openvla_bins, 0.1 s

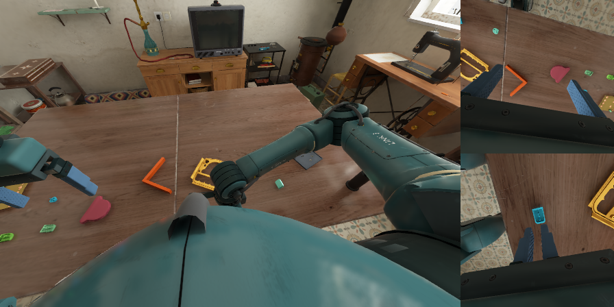R -5 185 479, 0 63 77, -34 -73 60, 14. L -329 77 288, 0 63 77, -98 15 -13, 110. Base. Camera 571, 0 -63 -77

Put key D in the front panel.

127 132 135 128 128 128 32 128 128 128 128 128 128 255 128 128 128
